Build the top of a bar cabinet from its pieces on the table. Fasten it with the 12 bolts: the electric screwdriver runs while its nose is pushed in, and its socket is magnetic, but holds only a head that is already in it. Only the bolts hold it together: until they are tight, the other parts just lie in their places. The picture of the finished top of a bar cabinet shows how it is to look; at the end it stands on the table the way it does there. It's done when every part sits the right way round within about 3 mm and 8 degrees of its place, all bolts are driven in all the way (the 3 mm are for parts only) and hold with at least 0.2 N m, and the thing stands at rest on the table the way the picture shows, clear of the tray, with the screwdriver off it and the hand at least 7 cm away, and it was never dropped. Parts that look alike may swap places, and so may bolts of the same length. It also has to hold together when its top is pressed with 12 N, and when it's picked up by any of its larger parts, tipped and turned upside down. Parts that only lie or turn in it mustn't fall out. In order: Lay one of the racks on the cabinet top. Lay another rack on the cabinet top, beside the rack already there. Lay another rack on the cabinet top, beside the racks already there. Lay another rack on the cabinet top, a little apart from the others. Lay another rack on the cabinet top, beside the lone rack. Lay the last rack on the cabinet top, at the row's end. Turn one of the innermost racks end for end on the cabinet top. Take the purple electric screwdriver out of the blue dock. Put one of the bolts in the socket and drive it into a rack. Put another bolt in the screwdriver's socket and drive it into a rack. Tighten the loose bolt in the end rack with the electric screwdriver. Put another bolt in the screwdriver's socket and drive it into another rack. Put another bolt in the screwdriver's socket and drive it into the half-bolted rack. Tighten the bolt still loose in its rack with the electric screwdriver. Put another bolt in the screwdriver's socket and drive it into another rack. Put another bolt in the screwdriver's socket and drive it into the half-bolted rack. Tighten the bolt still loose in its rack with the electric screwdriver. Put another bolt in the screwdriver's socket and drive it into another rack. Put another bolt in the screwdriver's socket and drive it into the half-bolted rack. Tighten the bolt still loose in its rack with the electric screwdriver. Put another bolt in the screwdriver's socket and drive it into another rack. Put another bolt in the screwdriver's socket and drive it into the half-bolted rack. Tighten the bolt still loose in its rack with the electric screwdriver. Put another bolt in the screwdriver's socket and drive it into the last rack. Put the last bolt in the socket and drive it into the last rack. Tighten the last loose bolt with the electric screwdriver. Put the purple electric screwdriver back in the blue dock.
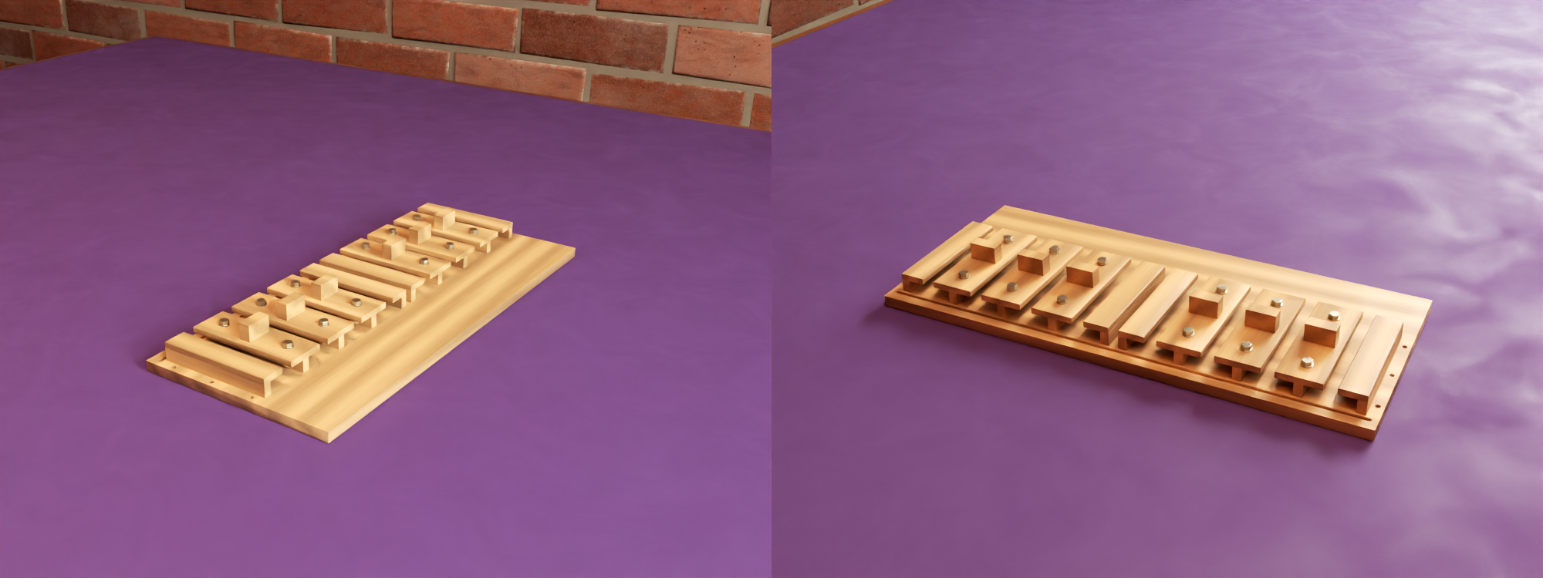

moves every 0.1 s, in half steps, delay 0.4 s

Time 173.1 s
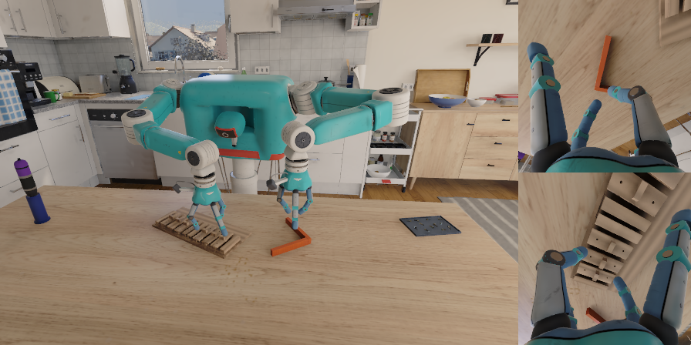C524 R459618430500600500578500562051t500462623i596500609m500527624r408500612e403555473 L522604421500600500401500511018t500515623i590500614m500484623r404500609e589538446

R492496507500480500500t500511495i498500501m500480491r498500498
R492496507500478500500t500520488i496500503m500468479r501500500
R491496505500478500500t500523486i495500504m500467475r503500502
R491494505500480500500t500515492i495500504m500481486r504500503
R492494507500480500500t500492507i503500497m500519511r492500494
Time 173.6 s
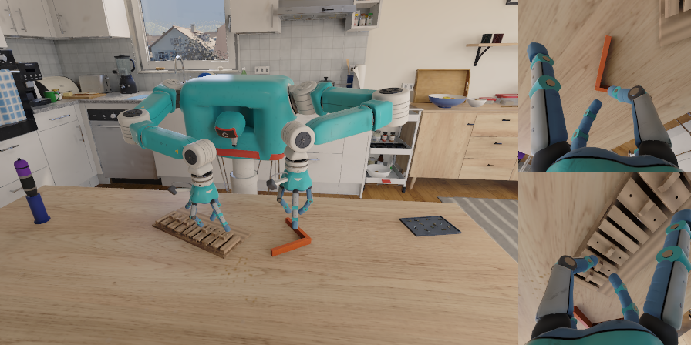C524 R457618431500600500565500576027t500478623i596500609m500518623r408500612e400555473 L522604421500600500401500511018t500515623i590500614m500484623r404500609e589538446

R494496507500480500500
R495496504500486500500
R497496503500492500500i503500498
R499496503500496500500i501500500
Rt500500499
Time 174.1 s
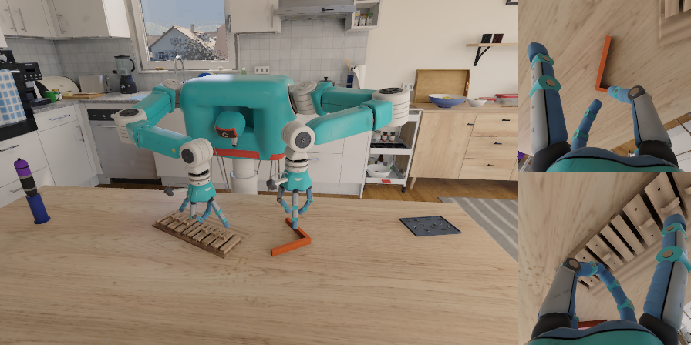C524 R455617432500600500549500587000t500488619i592500612m500502616r411500615e397554474 L522604421500600500401500511018t500515623i590500614m500484623r404500609e589538446

Rt500500499i499500501m500501500
R501496502t500499500
Rt500500501
hold
hold
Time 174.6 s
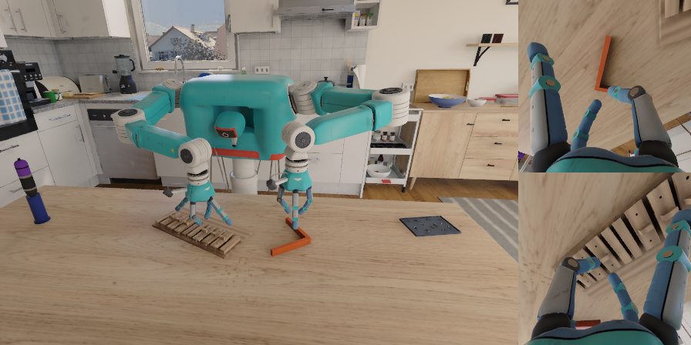C524 R454618433500600500544500590021t500482623i596500608m500517623r405500610e396554474 L522604421500600500401500511018t500515623i590500614m500484623r404500609e589538446

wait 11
R501498502
R501508502
R501518502
R501526502
R501528502
R499524503
R501516502
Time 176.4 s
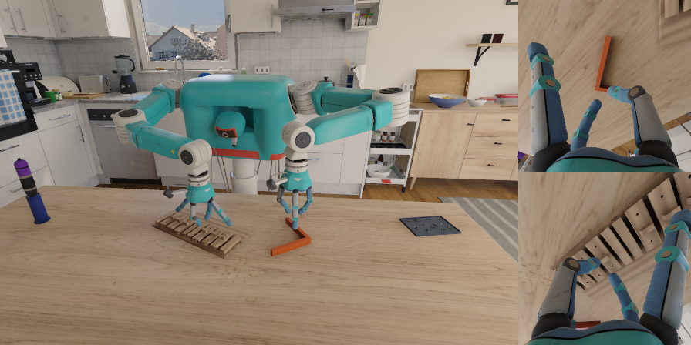C524 R455619433500600500544500590022t500483624i596500609m500517623r405500610e396555474 L522604421500600500401500511018t500515623i590500614m500484623r404500609e589538446

R501510502
R501506502
hold
hold
R501496502
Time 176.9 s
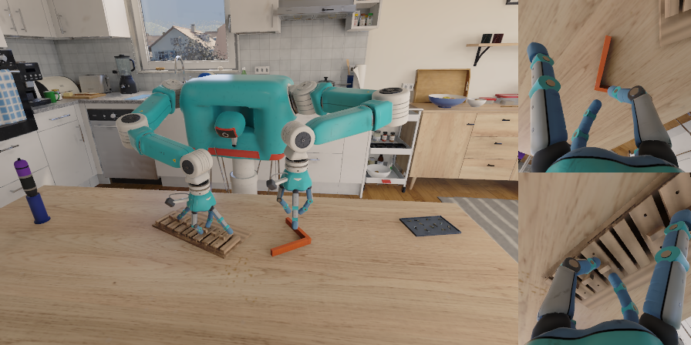C524 R455626433500600500544500590022t500483624i596500609m500517623r405500610e397559475 L522604421500600500401500511018t500515623i590500614m500484623r404500609e589538446

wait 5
Rt500502500
Rt500506500m500495500
hold
Rt500506499
Rt500506500m500495500
Rt500505500m500495500
Rt500505500m500495500
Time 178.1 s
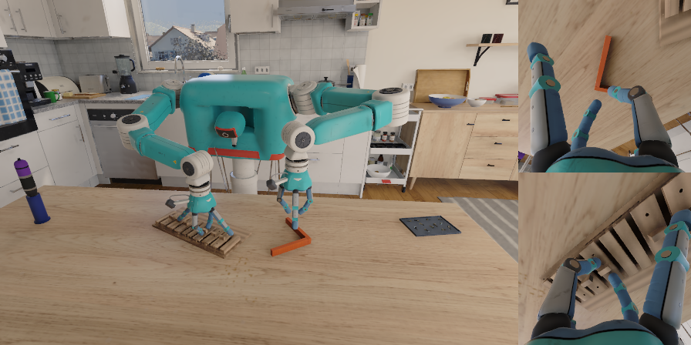C524 R455627433500600500544500590019t500484624i596500609m500517623r405500610e397559475 L522604421500600500401500511018t500515623i590500614m500484623r404500609e589538446

Rt500504500m500494500
Rt500504498m500495497r499500499
Rt500504497i498500502m500494496r501500501
Ri497500503r503500502
Ri496500503r503500502
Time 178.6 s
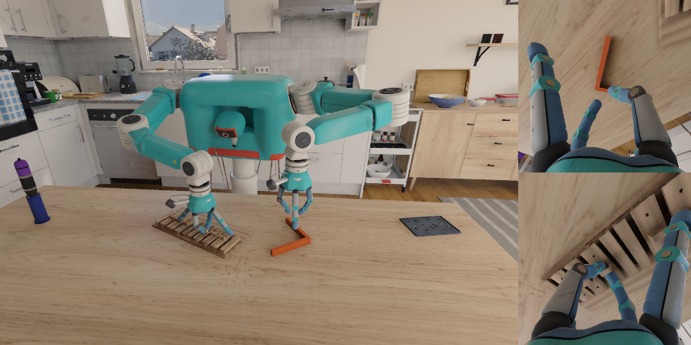C524 R455627433500600500544500590006t500492624i596500609m500511624r405500610e397559475 L522604421500600500401500511018t500515623i590500614m500484623r404500609e589538446

Ri497500503m500495497r502500502
Rr505500503
Ri497500503r505500504
Ri497500502r503500502
Ri499500501r502500502
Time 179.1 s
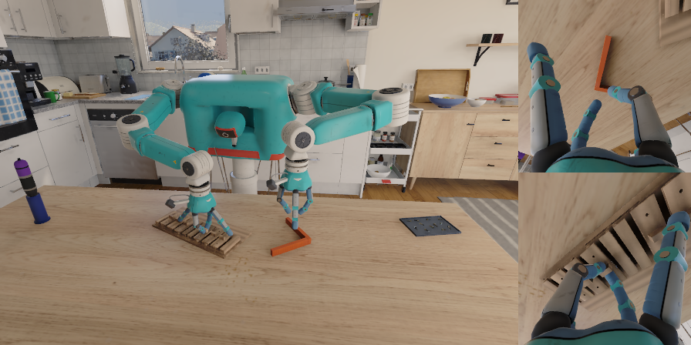C524 R455627433500600500544500590004t500493623i592500612m500510623r408500612e397559475 L522604421500600500401500511018t500515623i590500614m500484623r404500609e589538446

hold
hold
Rr498500498
hold
hold
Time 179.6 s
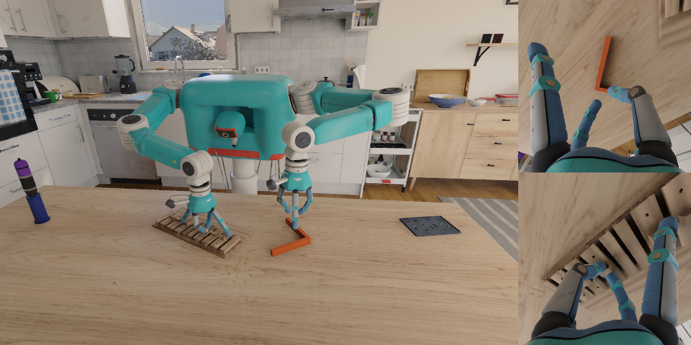C524 R455627433500600500544500590004t500493623i588500615m500510623r412500615e397559475 L522604421500600500401500511018t500515623i590500614m500484623r404500609e589538446

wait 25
R501490502
R501484502
R500474500e497480497
R501466502
R501462502500504500500
R501466502500510500500
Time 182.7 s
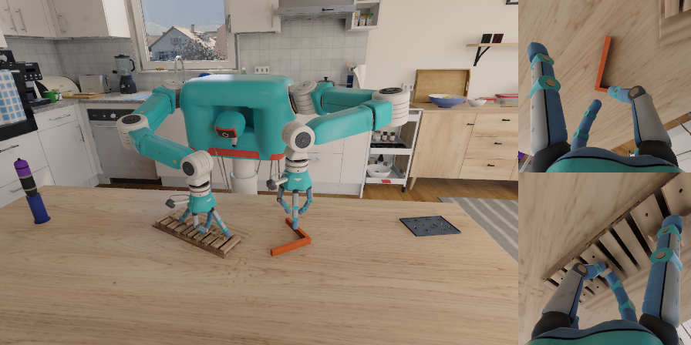C524 R455626433500600500544500590004t500493623i590500614m500510623r414500616e397559475 L522604421500600500401500511018t500515623i590500614m500484623r404500609e589538446

R501474502500526500500
R501482502500540500500
R501490502500554500500
R501496502501562502500
R501498502501564502500
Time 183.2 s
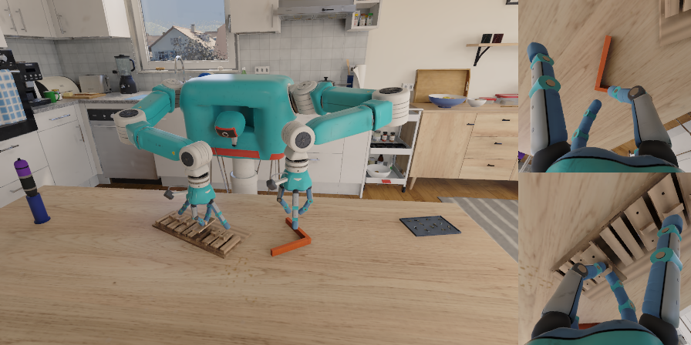C524 R455619433500600500547500588004t500493623i590500614m500510623r414500616e396555474 L522604421500600500401500511018t500515623i590500614m500484623r404500609e589538446

R501496502500564500500
R501496502498566501500
R501498502499566503500e502500499
R501498502501564502500
R501496502500564500500
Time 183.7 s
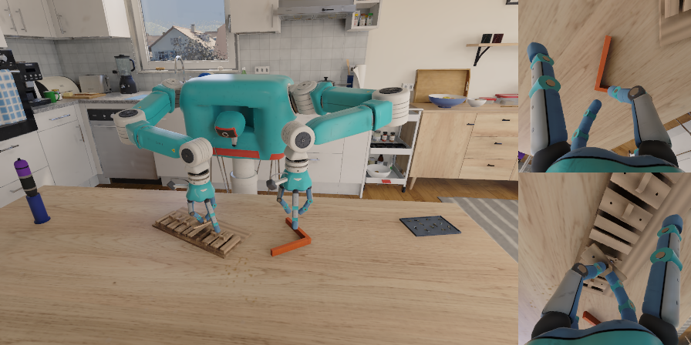C524 R455617433499600500583500556004t500493623i590500614m500510623r414500616e396555474 L522604421500600500401500511018t500515623i590500614m500484623r404500609e589538446

R501496502500566500500
R501496502498564501500
R501496502499564503500
R501496502499564503500
R501496502498564501500e503502501
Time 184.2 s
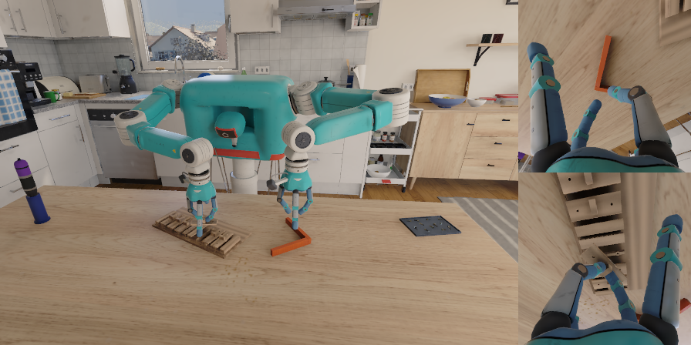C524 R455617433499600500600501499004t500493623i590500614m500510623r414500616e396556474 L522604421500600500401500511018t500515623i590500614m500484623r404500609e589538446

R501498502498564501500
R501498502498564501500
R501498502500566500500
R501496502500566500500
R501496502499564503500
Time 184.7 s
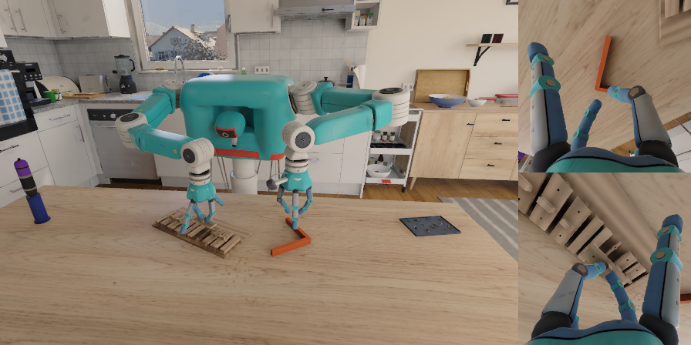C524 R455617433498600501582502442004t500493623i590500614m500510623r414500616e397558475 L522604421500600500401500511018t500515623i590500614m500484623r404500609e589538446

R501496502499564503500e502502499
R501496502498564501500
R500496500498566501500
R501496502498566501500
R501498504499564503500
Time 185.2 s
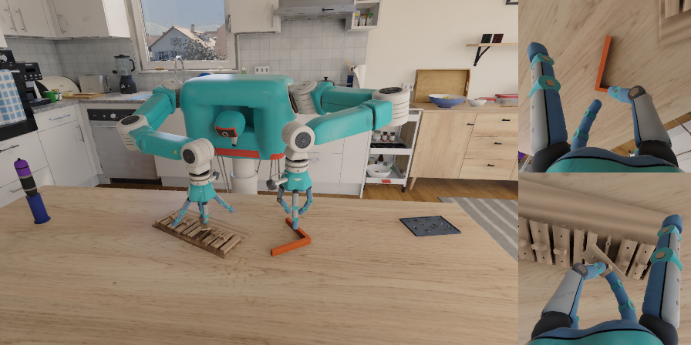C524 R455618433498600501540502408004t500493623i590500614m500510623r413500616e398560475 L522604421500600500401500511018t500515623i590500614m500484623r404500609e589538446

R501498502497560503500
R501506502496550501500
R501514502498534501500
R501518502500518500500
R501516502
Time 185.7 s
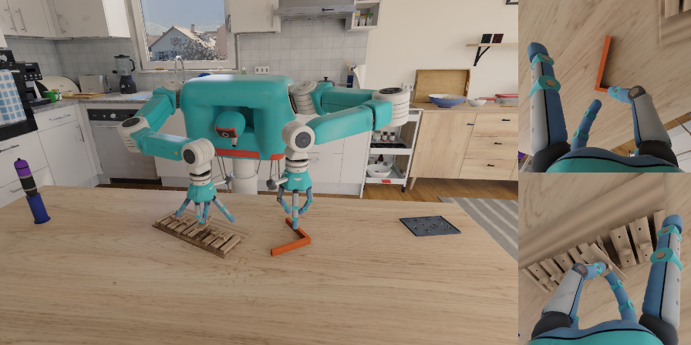C524 R455618433497600502475501403004t500493623i590500614m500510623r413500616e398562475 L522604421500600500401500511018t500515623i590500614m500484623r404500609e589538446

hold
hold
hold
hold
hold
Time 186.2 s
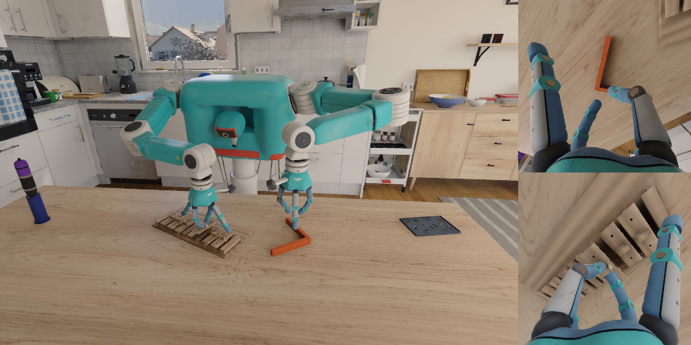C524 R455622433497600502449500414004t500493623i590500614m500510623r413500616e399566476 L522604421500600500401500511018t500515623i590500614m500484623r404500609e589538446

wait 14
R501498502
R500500500
R500504500
R501508502
R501512502500498500500
R501510502e502498499
R501506502
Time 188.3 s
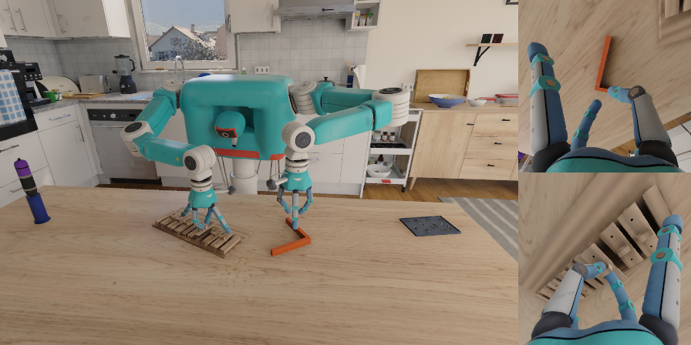C524 R455623433497600502449500414004t500493623i590500614m500510623r413500616e399566476 L522604421500600500401500511018t500515623i590500614m500484623r404500609e589538446

R500502500
R499502503
R501500502
hold
hold
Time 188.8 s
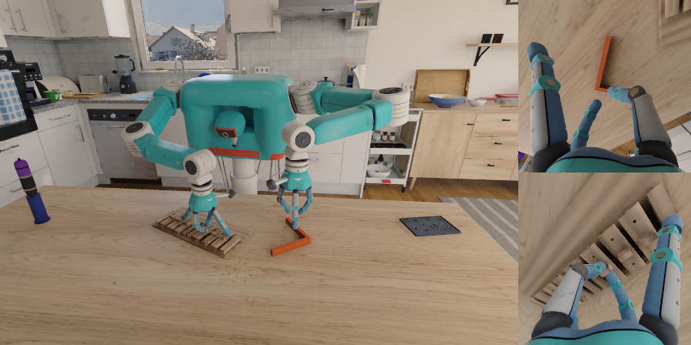C524 R455626433497600502450500413004t500493623i590500614m500510623r413500616e400566477 L522604421500600500401500511018t500515623i590500614m500484623r404500609e589538446

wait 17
Rt500502499m500496498r498500499
Rt500501500m500499500r499500500
Rt500499500m500501500
Rt500498500m500503500
Rt500496500m500504500
Rt500493500m500505500
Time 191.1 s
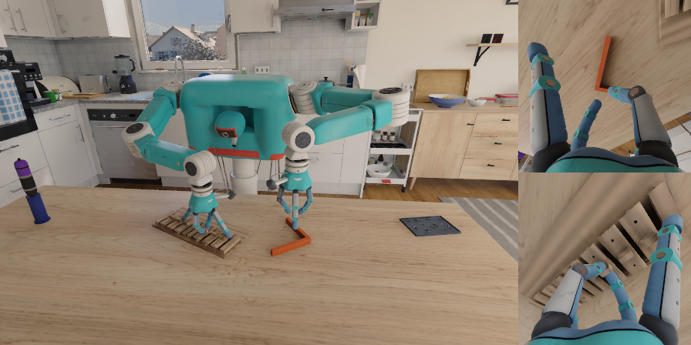C524 R455627433497600502450500413005t500493623i590500614m500510623r412500615e400567477 L522604421500600500401500511018t500515623i590500614m500484623r404500609e589538446

Ri503500497m500503500r495500496
Ri504500496m500501500r496500497
Ri504500497
Rr497500497
Rr496500497
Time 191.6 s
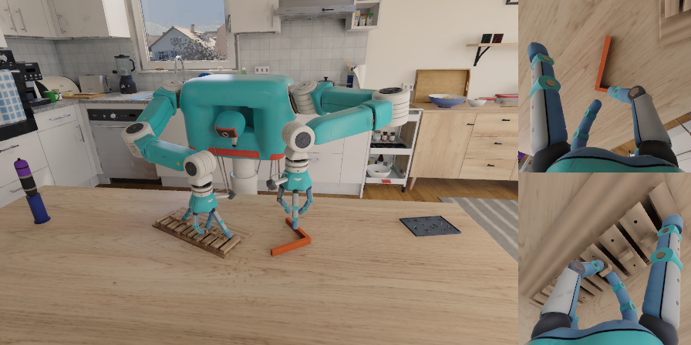C524 R455627433497600502450500413014t500487623i590500614m500515623r413500616e400567477 L522604421500600500401500511018t500515623i590500614m500484623r404500609e589538446

Ri503500497
Ri503500497r496500496
Ri503500497
Rr497500497
Rr498500498
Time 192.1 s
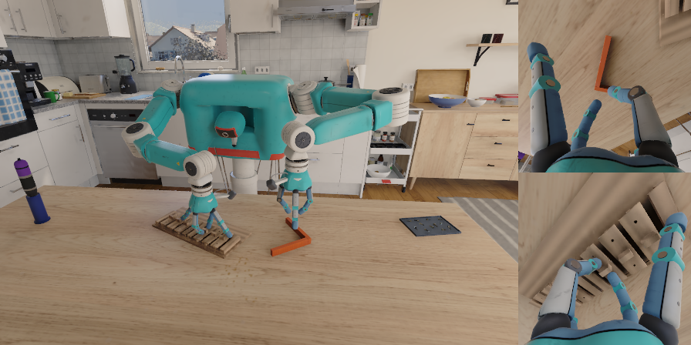C524 R455627433497600502450500413017t500485623i593500612m500515623r410500614e400567477 L522604421500600500401500511018t500515623i590500614m500484623r404500609e589538446

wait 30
R501492502
R501488502
R498478501
R498468501
R497462503500496500500
R491462505500492500500
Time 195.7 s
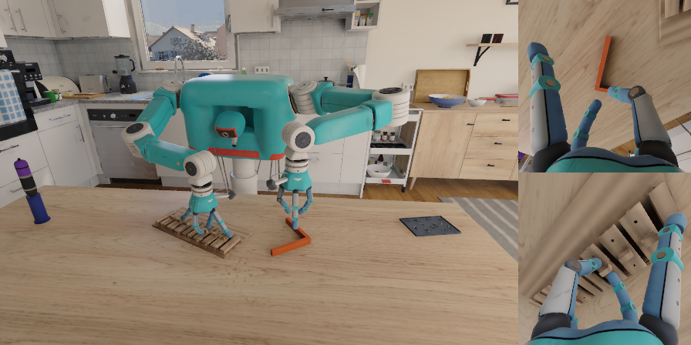C524 R455626433497600502450500413017t500485623i592500612m500515623r410500614e400567477 L522604421500600500401500511018t500515623i590500614m500484623r404500609e589538446

R476466511500482500500
R462468519500472500500
R446472527502460499500
R432476530501448497500
R423480533501442497500
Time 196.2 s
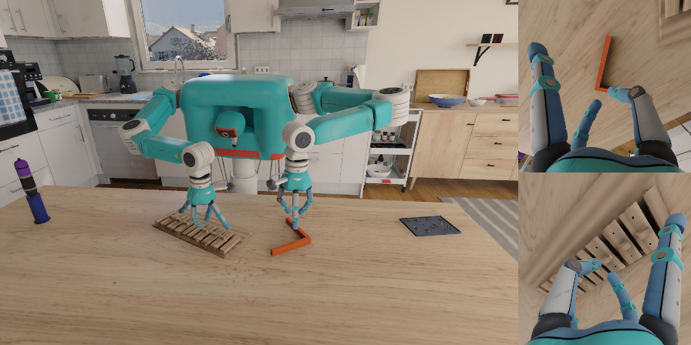C524 R454619434497600501453500412017t500485623i592500612m500515623r410500614e397563476 L522604421500600500401500511018t500515623i590500614m500484623r404500609e589538446

R420480537502438499500
R418478537502436499500
R416478538502438499500
R416480538502438499500
R416480538502436499500e425472552
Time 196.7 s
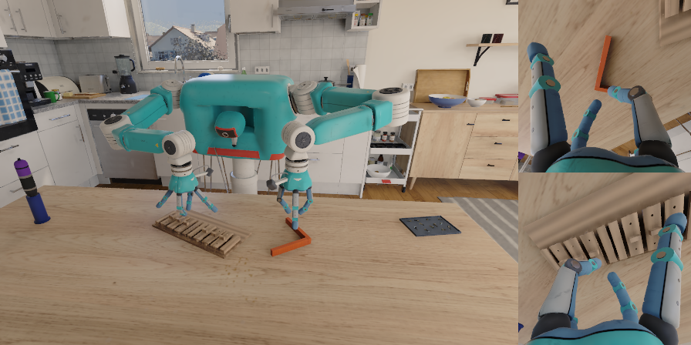C524 R439613440498600500491500400017t500485623i592500612m500515623r410500614e380560480 L522604421500600500401500511018t500515623i590500614m500484623r404500609e589538446

R418480537501436497500
R420480537501438497500
R419480535500438500500
R423482533500442500500
R438484528500454500500
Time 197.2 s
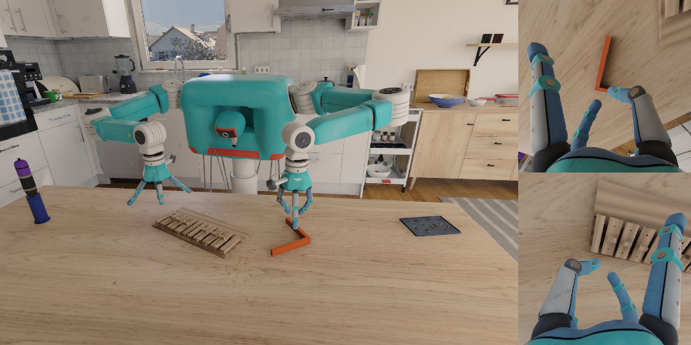C524 R416608450498600500548501412017t500485623i592500612m500515623r410500614e358555493 L522604421500600500401500511018t500515623i590500614m500484623r404500609e589538446

R458488520502468499500
R481492511500482500500
R495494504500494500500
hold
R500496500
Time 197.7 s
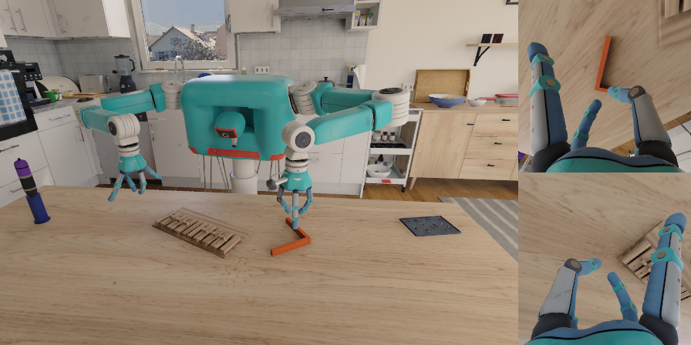C524 R395604459500600499586500448017t500485623i592500612m500515623r410500614e343549509 L522604421500600500401500511018t500515623i590500614m500484623r404500609e589538446

hold
hold
B500500501
R504496499 L506496504 B500500509
R515496488500496500500 L521496509500496500500 B500500526
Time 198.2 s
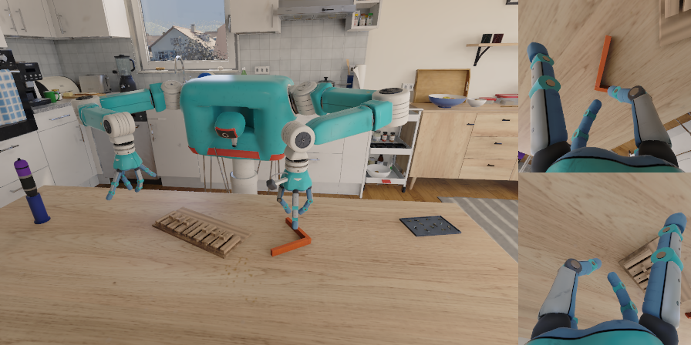C524 R393604460500600500589500455017t500485623i592500612m500515623r410500614e342548511 L522604421500600500401500511018t500515623i590500614m500484623r404500609e589538446

R531496474500490500500 L543496518500490500500 B500500543
R542498467500488500500 L552498522500488500500 B500502549
R532498476500490500500 L538500516500490500500 B500503545
R511498493500498500500 L512498505500498500500 B500505532
R487498513498506500500 L485496489500506500500
R471498526498510500500 L466496476500510500500
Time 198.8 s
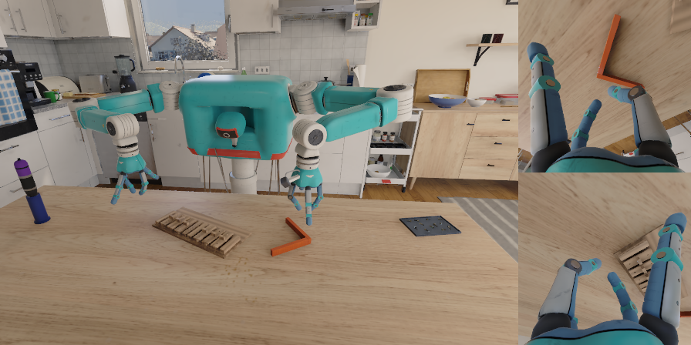C524 R401603452500600500593500464017t500485623i592500612m500515623r410500614e346549499 L534604426500600500400500501018t500515623i590500614m500484623r404500609e598537457

R469496529500510500500 L465496477500510500500
R481496518 L477496486500508500500
R491496508500504500500 L489496494
R497496505
L498496500
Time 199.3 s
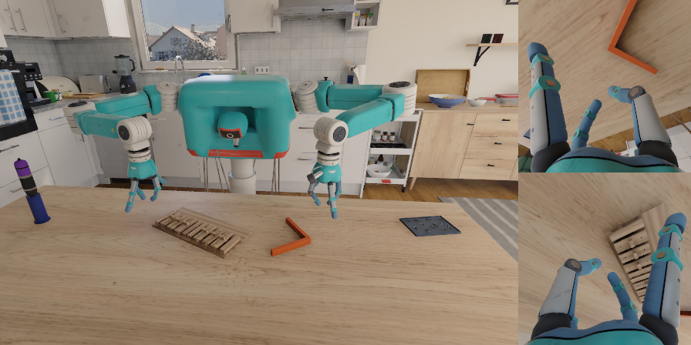C524 R410604445500600500596500473017t500485623i592500612m500515623r410500614e350549486 L544604431500600500400500492018t500515623i590500614m500484623r404500609e605537469

hold
hold
hold
B500500500
hold
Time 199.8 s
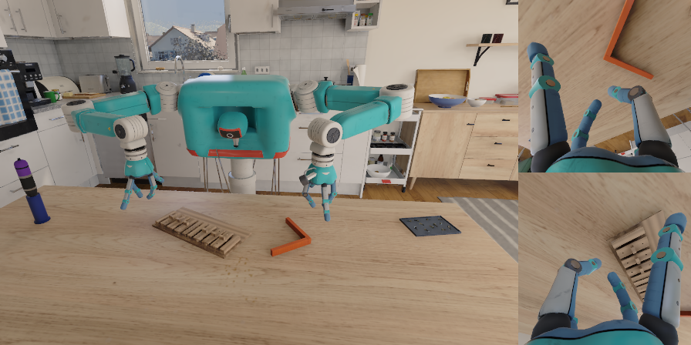C524 R407604447500600500595500470017t500485623i592500612m500515623r410500614e348549489 L541604429500600500400500495018t500515623i590500614m500484623r404500609e602538466

hold
hold
hold
Rt500499500i503500497m500502500r497500497
Rt500487504i498500501m500513504r501500500
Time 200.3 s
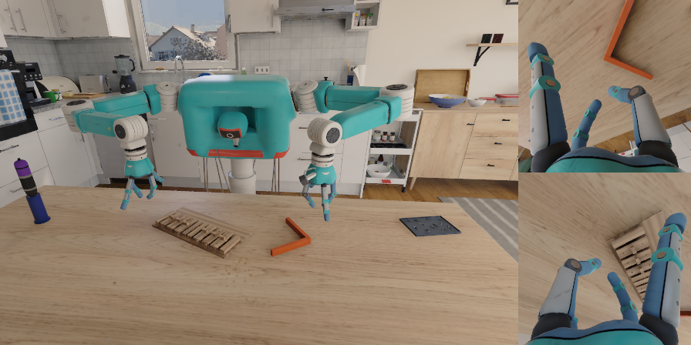C524 R407604447500600500595500470017t500485623i592500612m500515623r410500614e348549489 L541604429500600500400500495018t500515623i590500614m500484623r404500609e602538466

Rt500467505i491500506m500533505r508500505
Rt500452502i484500510m500549502r514500508
Rt500454496i485500508m500547497r514500507
Ri490500504r508500503
Ri497500500r503500500
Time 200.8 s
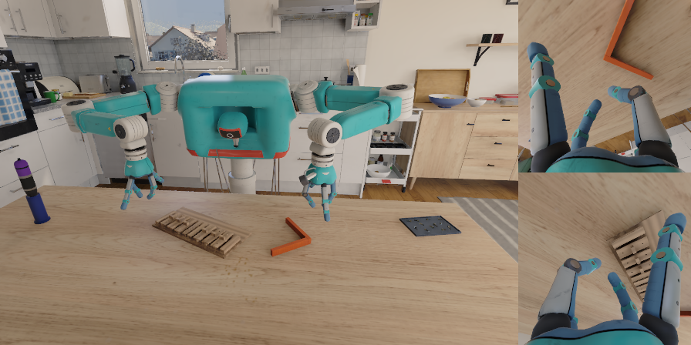C524 R407604447500600500595500470022t500482624i592500613m500517624r411500614e348549489 L541604429500600500400500495018t500515623i590500614m500484623r404500609e602538466

Ri501500498r499500498
Ri503500497r497500497
Rm500501499r496500497
Rt500501500i502500497m500500499r497500497
R493494504t500510500i493500498m500491499r506500498
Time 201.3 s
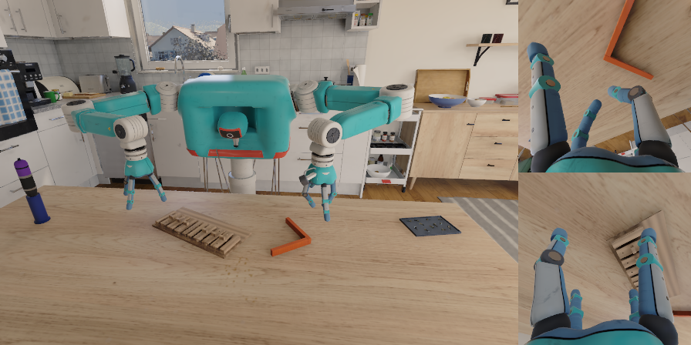C524 R407604447500600500595500470126t500428624i570500626m500571624r430500626e348549489 L541604429500600500400500495018t500515623i590500614m500484623r404500609e602538466

R482488504t500512500i490500499m500489500r510500499
R463474508t500511500i489500500m500489500r511500500
R439462510t500509500i489500500m500489500r510500500
R423454512t500507500i489500500m500489500r511500500
R415448515t500506500i489500500m500489500r511500500
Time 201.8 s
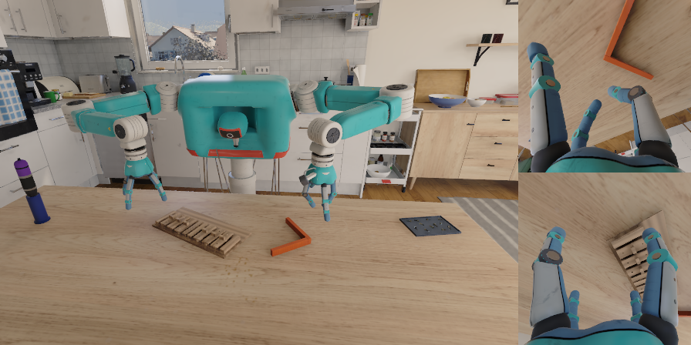C524 R406604447500600500595500470126t500429624i570500624m500570623r430500624e347548489 L541604429500600500400500495018t500515623i590500614m500484623r404500609e602538466

R413446516t500505500i489500500m500489500r510500500
R415448515t500506500i489500500m500489500r511500500
R415448513t500507500i488500500m500489500r511500500
R413446514t500508500i495500500m500495500r510500500
R413446516t500508500i495500500m500495500r505500500
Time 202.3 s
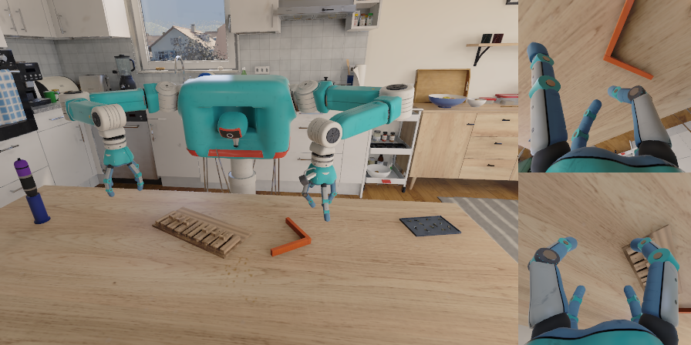C524 R390594449500600500595500470095t500445624i552500623m500553623r447500624e339541501 L541604429500600500400500495018t500515623i590500614m500484623r404500609e602538466

R413444516t500508500i497500500m500496500r504500500
R415446513t500499499i496500499m500496499r504500499
R415448513t500506499i486500497m500486497r514500497
R413454514t500515496i476500492m500475492r524500492
R411460514t500523494i470500488m500469488r530500488
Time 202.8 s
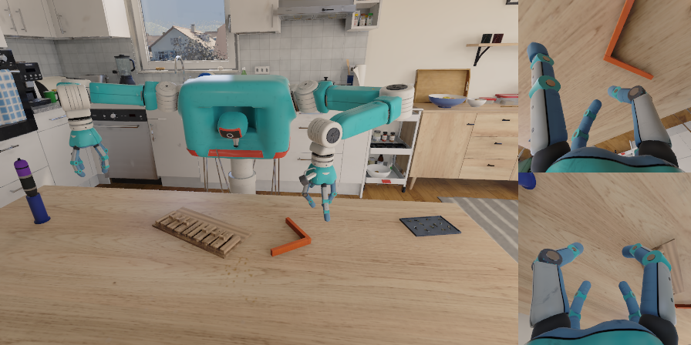C524 R367581453500600500595500470074t500454624i541500623m500541624r460500624e333531517 L541604429500600500400500495018t500515623i590500614m500484623r404500609e602538466

R409468514t500500501i509500502m500509502r490500502
R407476515
R407486515r477500507
R405494515
R405498515t500499500
